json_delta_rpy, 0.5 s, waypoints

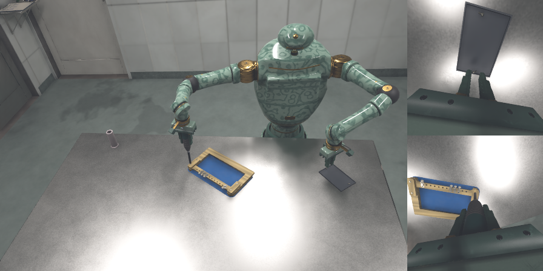R 489 -547 203, 1 -1 -100, -26 -97 0, 35. L 512 149 50, 0 1 -100, 55 -84 -1, 18. Base. Camera 1647 -252 1282, -74 -13 -66, -8 99 -11

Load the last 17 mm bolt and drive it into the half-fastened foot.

{"right": {"position": {"x": 2.0, "y": 0.2, "z": 0.0}, "rotation": {"roll": 0.1, "pitch": 0.0, "yaw": 0.0}, "grip": 0.23}, "left": {"position": {"x": -0.2, "y": -0.1, "z": 0.4}}, "base": {"forward": 0.0, "left": 0.5, "turn_left": 0.0}}
